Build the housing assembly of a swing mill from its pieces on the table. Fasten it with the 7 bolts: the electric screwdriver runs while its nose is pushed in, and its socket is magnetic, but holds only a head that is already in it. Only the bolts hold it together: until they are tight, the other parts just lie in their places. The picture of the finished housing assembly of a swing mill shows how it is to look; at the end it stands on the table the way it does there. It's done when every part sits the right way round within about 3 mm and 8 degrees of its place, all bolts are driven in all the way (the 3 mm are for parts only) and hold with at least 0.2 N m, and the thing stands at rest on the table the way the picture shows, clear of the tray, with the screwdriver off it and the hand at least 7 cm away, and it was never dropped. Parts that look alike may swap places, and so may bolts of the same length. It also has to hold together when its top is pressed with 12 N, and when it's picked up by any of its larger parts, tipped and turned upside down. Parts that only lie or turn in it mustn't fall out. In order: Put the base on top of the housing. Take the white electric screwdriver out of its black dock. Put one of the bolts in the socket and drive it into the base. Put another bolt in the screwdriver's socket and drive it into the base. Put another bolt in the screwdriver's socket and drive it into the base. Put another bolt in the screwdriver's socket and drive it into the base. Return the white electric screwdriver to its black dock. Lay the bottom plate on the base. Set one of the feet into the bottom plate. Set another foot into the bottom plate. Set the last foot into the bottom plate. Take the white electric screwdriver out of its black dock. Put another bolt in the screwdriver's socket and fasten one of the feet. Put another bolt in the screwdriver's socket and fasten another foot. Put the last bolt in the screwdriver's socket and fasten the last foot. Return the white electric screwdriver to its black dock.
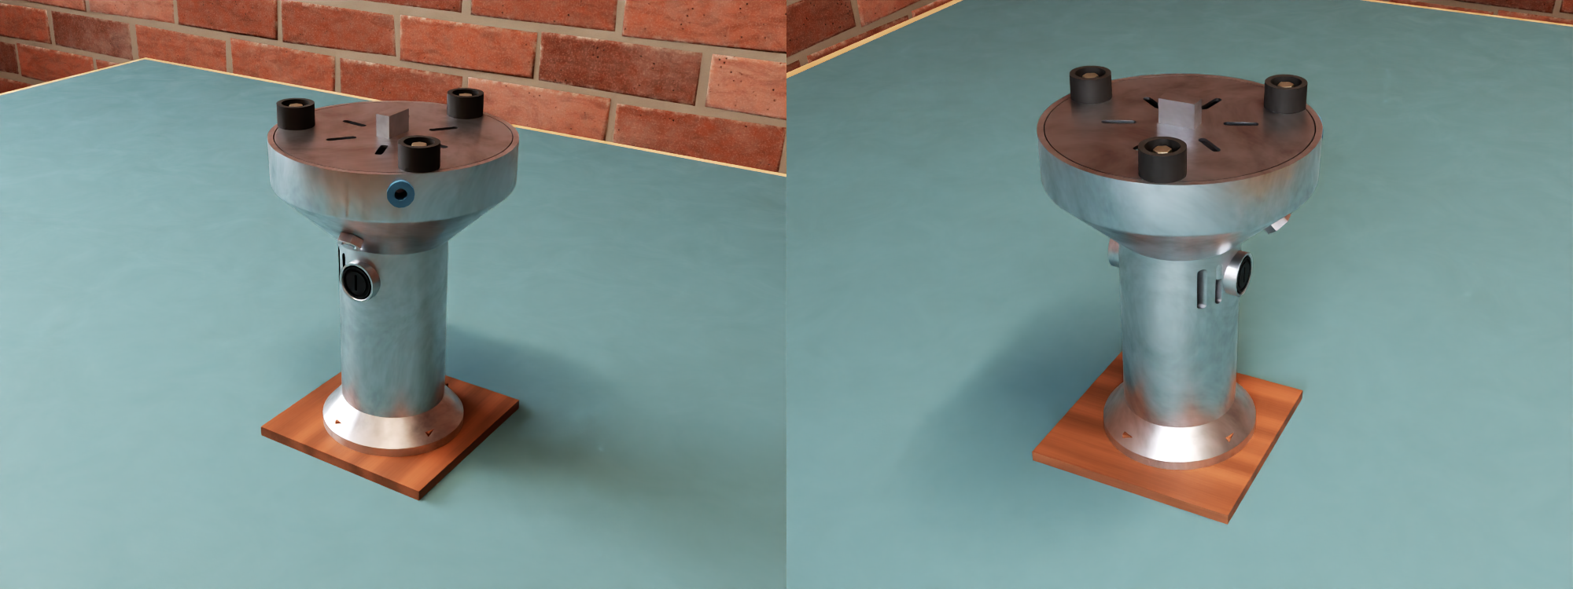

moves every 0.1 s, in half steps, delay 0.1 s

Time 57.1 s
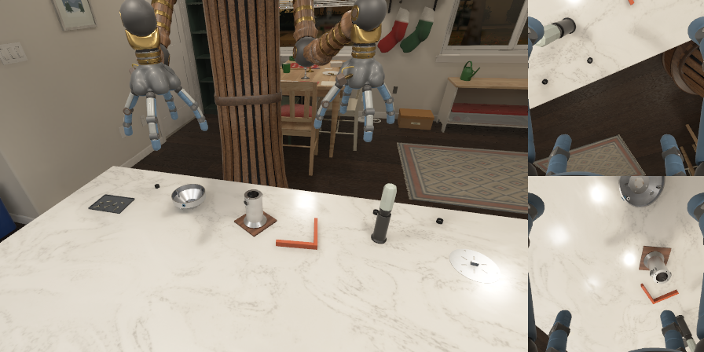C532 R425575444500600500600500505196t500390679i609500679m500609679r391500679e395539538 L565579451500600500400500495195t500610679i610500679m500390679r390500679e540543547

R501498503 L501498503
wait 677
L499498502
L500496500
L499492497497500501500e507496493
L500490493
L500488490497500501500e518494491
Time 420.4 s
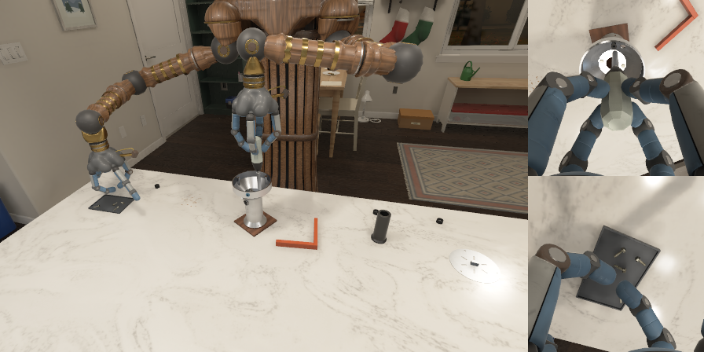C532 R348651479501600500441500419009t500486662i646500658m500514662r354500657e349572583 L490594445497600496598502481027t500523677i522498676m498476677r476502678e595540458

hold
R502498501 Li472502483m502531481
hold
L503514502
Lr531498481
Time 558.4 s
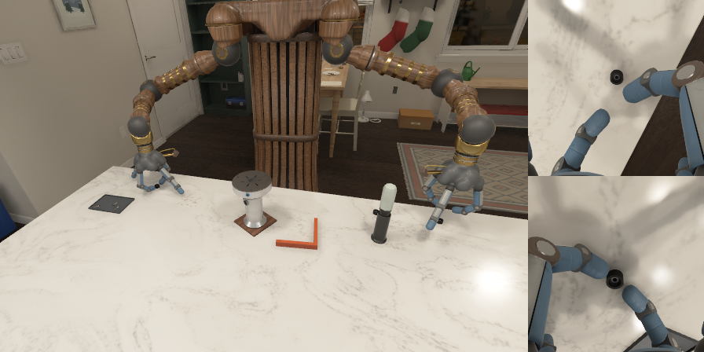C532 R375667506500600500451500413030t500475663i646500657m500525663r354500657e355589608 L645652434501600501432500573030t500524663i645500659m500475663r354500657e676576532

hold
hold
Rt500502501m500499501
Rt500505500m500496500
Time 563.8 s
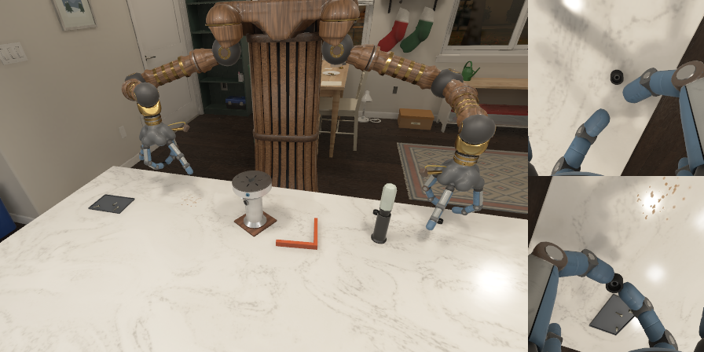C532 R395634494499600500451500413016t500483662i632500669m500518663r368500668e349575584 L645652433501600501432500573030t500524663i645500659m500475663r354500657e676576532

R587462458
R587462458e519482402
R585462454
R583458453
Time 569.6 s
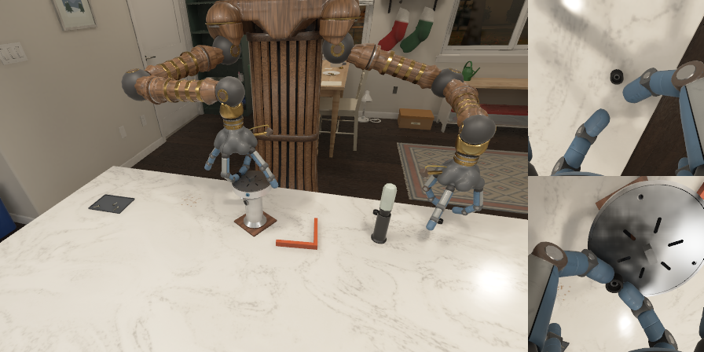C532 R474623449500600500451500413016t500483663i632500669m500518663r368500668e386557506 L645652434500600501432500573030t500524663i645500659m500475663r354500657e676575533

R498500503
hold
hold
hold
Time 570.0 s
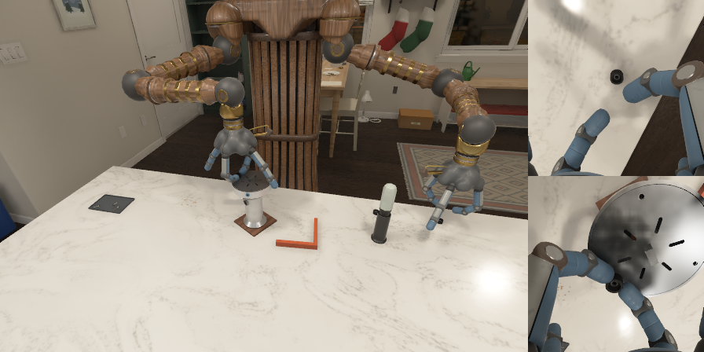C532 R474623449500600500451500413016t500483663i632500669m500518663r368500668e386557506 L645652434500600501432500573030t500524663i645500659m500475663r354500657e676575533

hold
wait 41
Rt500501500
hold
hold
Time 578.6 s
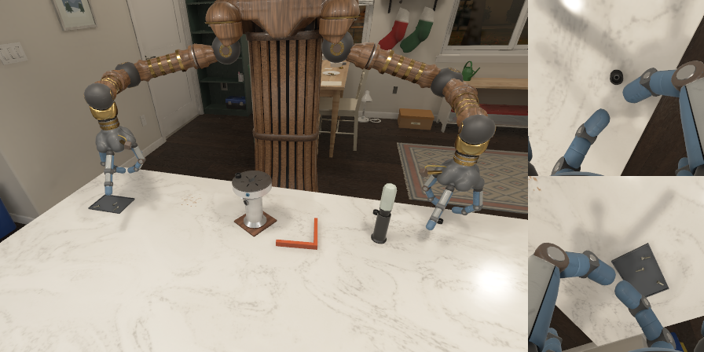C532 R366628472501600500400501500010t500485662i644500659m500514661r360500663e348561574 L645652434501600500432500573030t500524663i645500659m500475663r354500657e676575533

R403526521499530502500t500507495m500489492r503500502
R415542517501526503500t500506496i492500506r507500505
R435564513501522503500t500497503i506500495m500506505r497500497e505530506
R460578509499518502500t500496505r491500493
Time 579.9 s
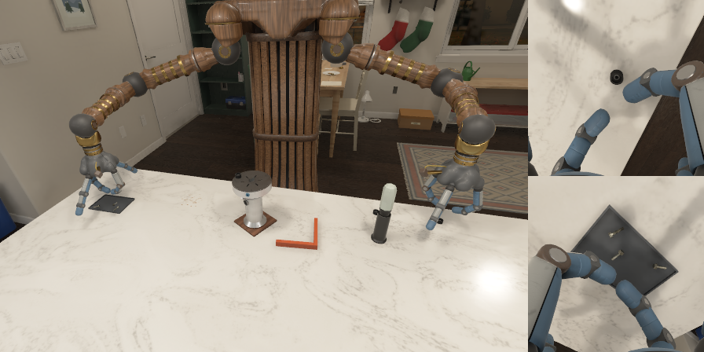C532 R342653477500600500405500530009t500486663i645500658m500514662r354500657e349574581 L645652434501600501432500573030t500524663i645500659m500475663r354500657e676575533

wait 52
L499502502
L499512502
L499526502
L499540502
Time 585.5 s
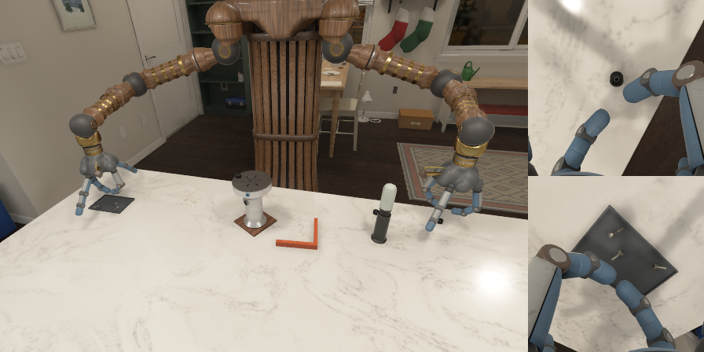C532 R342653477500600500405500530009t500486663i645500658m500514662r354500657e349574581 L645654434501600501432500573030t500524663i645500659m500475663r354500657e676576533

L499546502
L499540504
L499530504e494512498
L499524502
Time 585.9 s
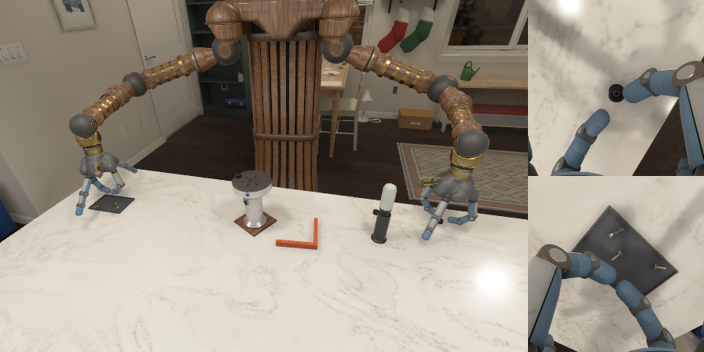C532 R342653477500600500405500530009t500486663i645500658m500514662r354500657e349574581 L645664434500600501432500573030t500524663i645500659m500475663r354500657e674581533

L499518502
L499514504
L501510503
hold
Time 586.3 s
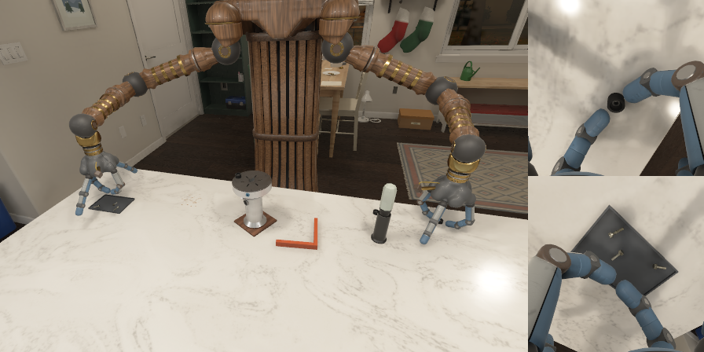C532 R342653477500600500405500530009t500486663i645500658m500514662r354500657e349574581 L644668434501600501432500573029t500524663i645500659m500475663r354500657e673583533

hold
Lt500496500m500504500
Lt500495500m500505500
Lt500495500
Lt500495500m500505500
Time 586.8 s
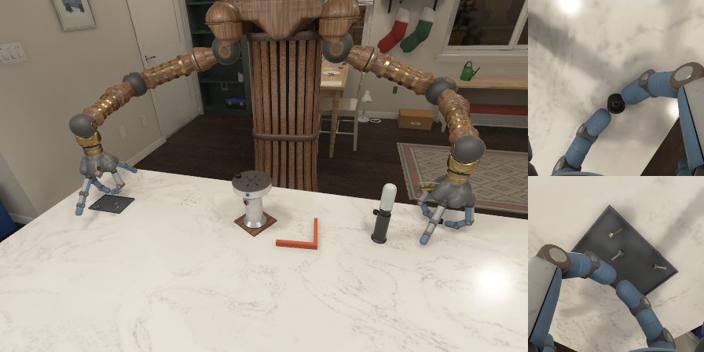C532 R342653477500600500405500530009t500486663i645500658m500514662r354500657e349574581 L644668434501600500432500573023t500521663i645500659m500478663r354500657e673583533

Lm500505500
Lt500499499i499500500m500502498r502500502
Li497500502m500502498r507500506
Li496500503
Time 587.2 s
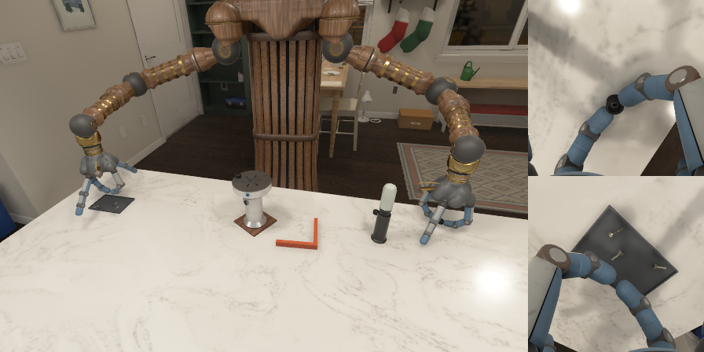C532 R342653477500600500405500530009t500486663i645500658m500514662r354500657e349574581 L644668434501600500432500573016t500518663i644500659m500481663r354500658e673583533

Lt500498499i498500501m500503499r508500506
Li499500501r507500505
Lr506500505
Lr505500503
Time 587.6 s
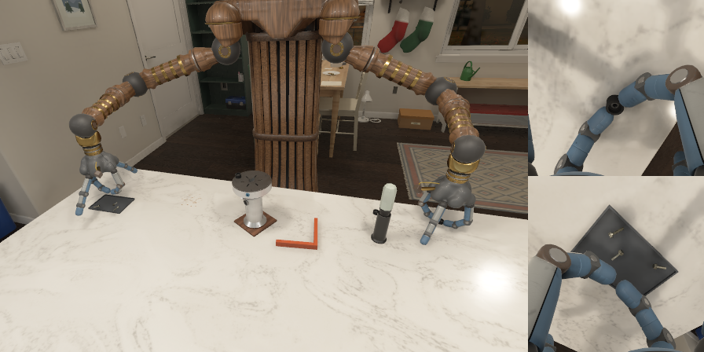C532 R342653477500600500405500530009t500486663i645500658m500514662r354500657e349574581 L644668434500600500432500573016t500518662i638500664m500482662r363500665e673584533

Li499500501
Lr501500500
Lr500500501
hold
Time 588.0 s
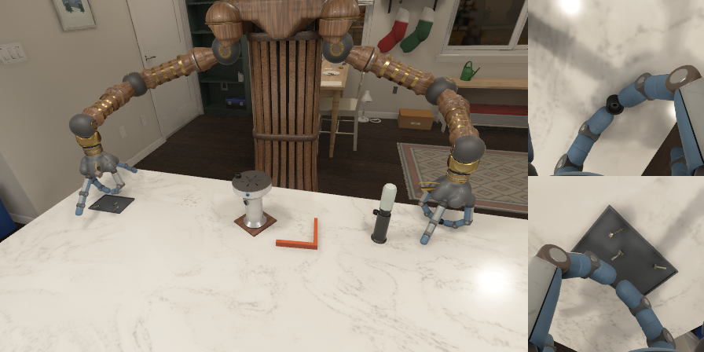C532 R342653477500600500405500530009t500486663i645500658m500514662r354500657e349574581 L644668434500600500432500573016t500518662i639500663m500482662r368500668e673584533

Lr501500501
Lr497500498
Lr495500496
Lr497500498
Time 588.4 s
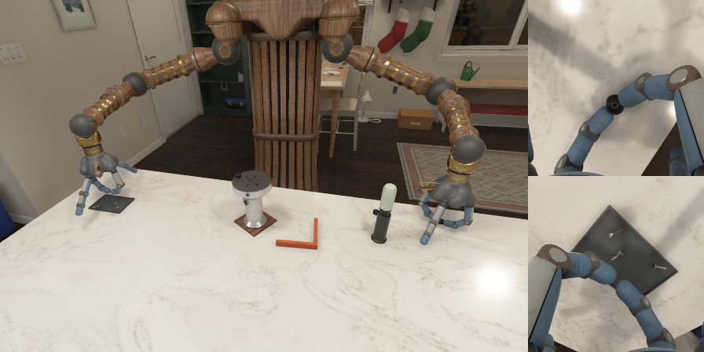C532 R342653477500600500405500530009t500486663i645500658m500514662r354500657e349574581 L644668434500600500432500573016t500518662i639500663m500482662r368500669e673584533

Lr498500498
hold
hold
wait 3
Lt500498500
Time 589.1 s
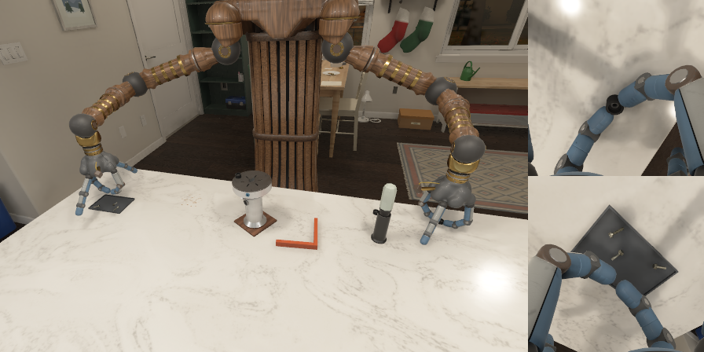C532 R342653477500600500405500530009t500486663i645500658m500514662r354500657e349574581 L644668434500600500432500573016t500518662i639500663m500482662r367500668e673584533

hold
hold
Lm500503498
hold
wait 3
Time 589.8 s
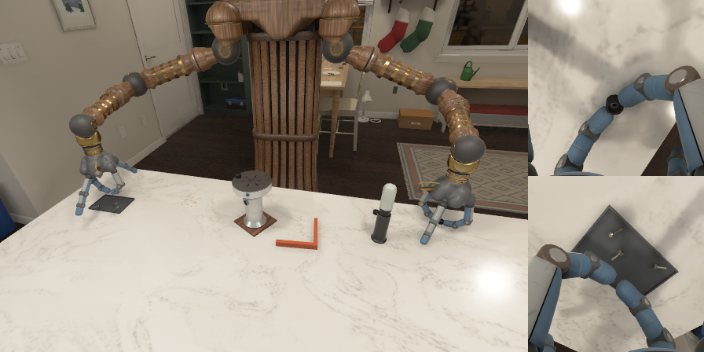C532 R342653477500600500405500530009t500486663i645500658m500514662r354500657e349574581 L644668434500600500432500573016t500517663i639500663m500482662r367500668e673584533

hold
Lt500498499
hold
L501498503
L501486503500500500500
L499468502
L499446502e510470492
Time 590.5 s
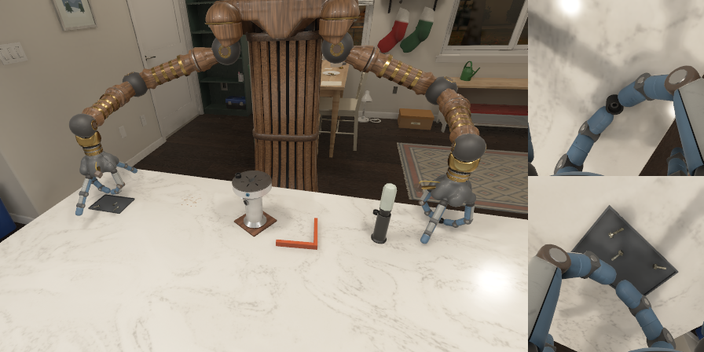C532 R342653477500600500405500530009t500486663i645500658m500514662r354500657e349574581 L644666434500600500432500573016t500517663i638500664m500482662r367500668e674583533

L496428502
L496410502
L494398501e511450488
L498394499
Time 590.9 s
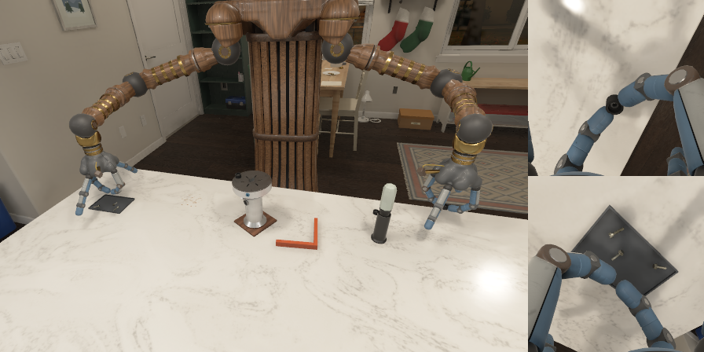C532 R342653477500600500405500530009t500486663i645500658m500514662r354500657e349574581 L643649434500600500432500573016t500517663i638500664m500482662r367500668e676576533

L500396500
R502500501 L500398500t500498498e507446486
L494398498m500503499
L478404504
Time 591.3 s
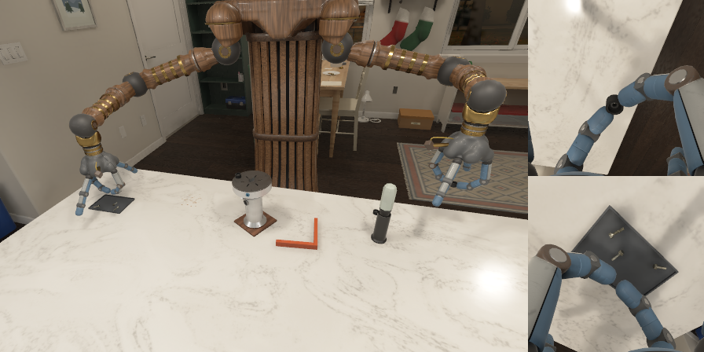C532 R342653477500600500405500530009t500486663i645500658m500514662r354500657e349574581 L643629434500600500432500573016t500517663i638500664m500482662r367500668e679564532

L456416511e499458480
L429440514
L409466512
L400488511e480496455
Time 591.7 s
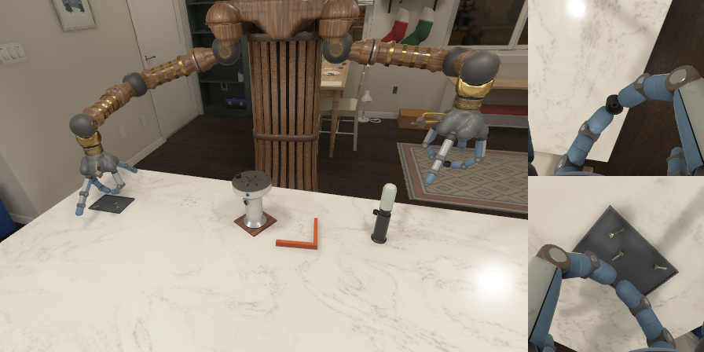C532 R342653477500600500405500530009t500486663i645500658m500514662r354500657e349574581 L631611436501600500432501573016t500517662i638500664m500481663r367500668e679556528

L399498508
L398498510e475502449
L397496512t500499499e476474447
L397496512m500504497e475456444
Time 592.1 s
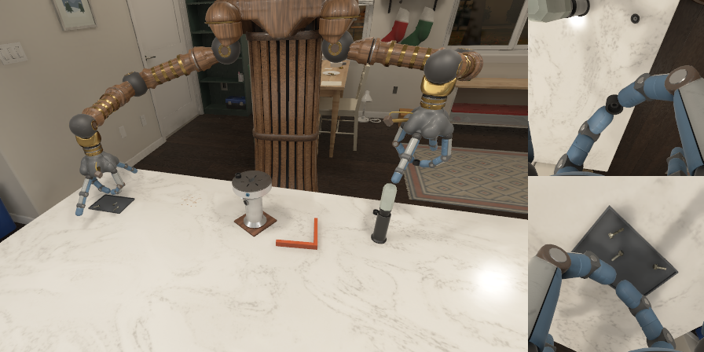C532 R342653477500600500405500530009t500486663i645500658m500514662r354500657e349573581 L609610437501600500432500573016t500517662i638500664m500481663r367500668e675555519

L397500512
L399500513m500503498e462498439
L400498511t500498499
L399502513e452500435
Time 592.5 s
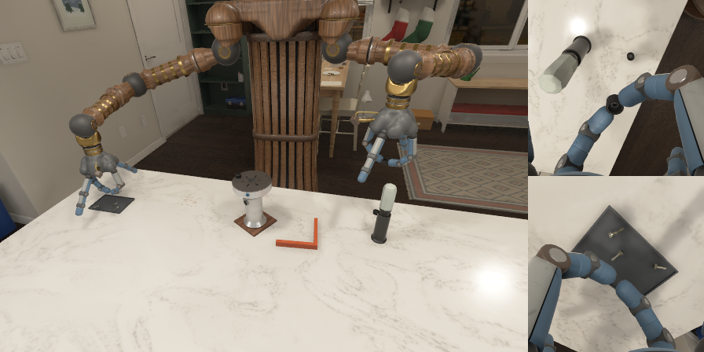C532 R342653477500600500405500530009t500486663i645500658m500514662r354500657e349574581 L586609439501600500432501573016t500518662i638500664m500482662r367500668e668549506

L398502514
L399498513
L400498511e439502436
L400498514
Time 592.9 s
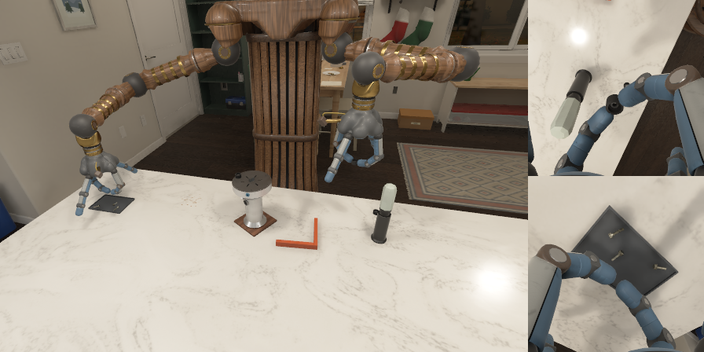C532 R342653477500600500405500530009t500486663i645500658m500514662r354500657e349574581 L563610442501600500432500573016t500518663i638500664m500482662r367500668e657550492

L400496514e430498439
L400496514
L402496515e424496445
L400498514
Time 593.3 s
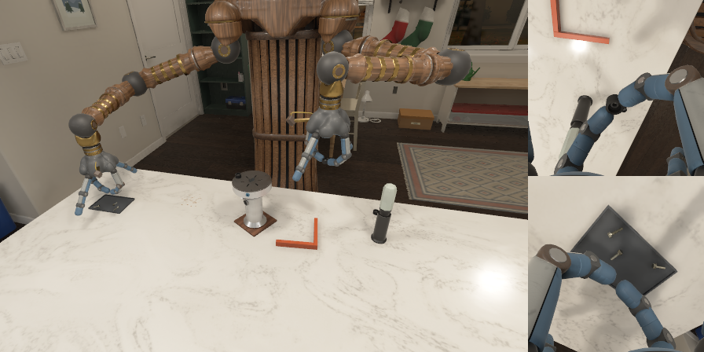C532 R342653477500600500405500530009t500486663i645500658m500514662r354500657e349573581 L541610444501600500432500573016t500518663i638500664m500482662r367500668e641549479

L398498510
L398498510e411500453
L400498511
L404500512e411498463
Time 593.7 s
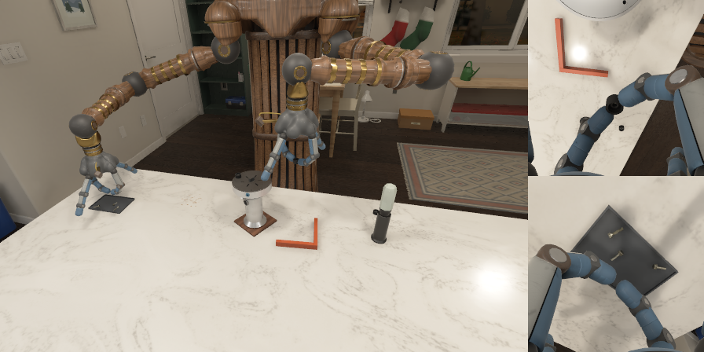C532 R342653477500600500405500530009t500486663i645500658m500514662r354500657e349573581 L518609446501600501432500573016t500517663i638500664m500482662r367500668e622548467

L410506513
L423514513
L442520511
L467534509e467518494
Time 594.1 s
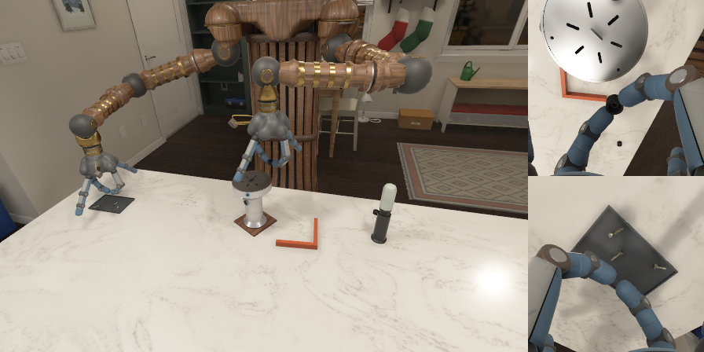C532 R342653477500600500405500530009t500486663i645500658m500514662r354500657e349574582 L499612449501600501432500573016t500517663i638500664m500482662r367500668e604548460

L488540504
L499538502
L502528504
L502512504
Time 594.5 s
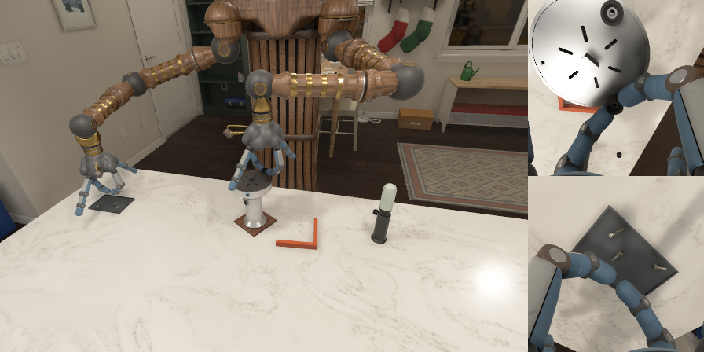C532 R342653477500600500405500530009t500486663i645500658m500514662r354500657e349573581 L496620449501600501432500573016t500517663i638500664m500482662r367500668e600553460

hold
hold
hold
hold
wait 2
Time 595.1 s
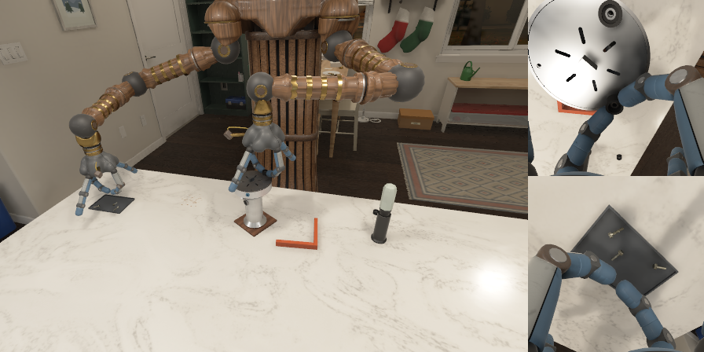C532 R342653477500600500405500530009t500486663i645500658m500514662r354500657e349573581 L496621449500600500432500573016t500517663i638500664m500482662r367500668e600554460

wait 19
Lm499502499
hold
hold
hold
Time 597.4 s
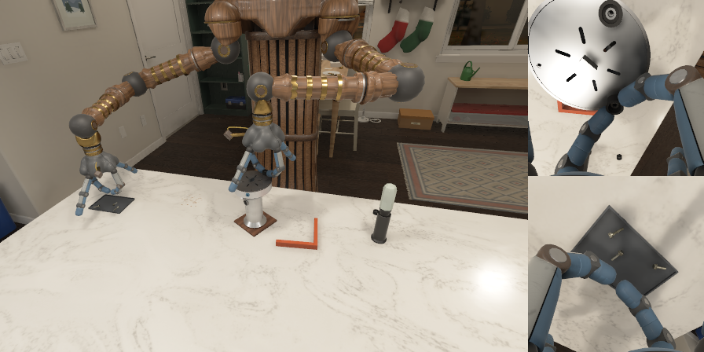C532 R342653477500600500405500530009t500486663i645500658m500514662r354500657e349573581 L496621449500600500432500573016t500517663i638500664m499482663r367500668e600554460

hold
L503500502
L504504505m501503499
L503508507
L502508504m501503498
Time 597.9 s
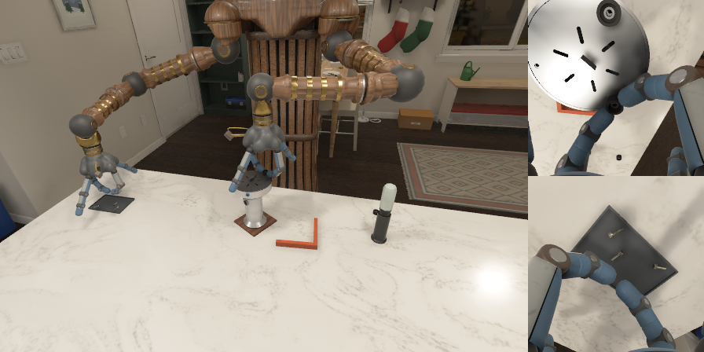C532 R342653477500600500405500530009t500486663i645500658m500514662r354500657e349573581 L496622450500600500432500573016t500517663i638500664m499482663r367500668e600554460

L502506501
L502506501
hold
hold
